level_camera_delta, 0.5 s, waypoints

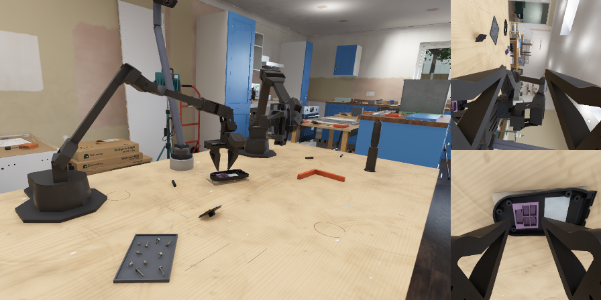R 5 285 926, 0 100 -1, 89 1 46, 42. L 149 120 874, -66 1 -75, -1 -100 -1, 52. Camera 337, 1 23 97, 100 -4 0

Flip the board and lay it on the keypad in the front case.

R500497500500500500501 L500500500500500500501
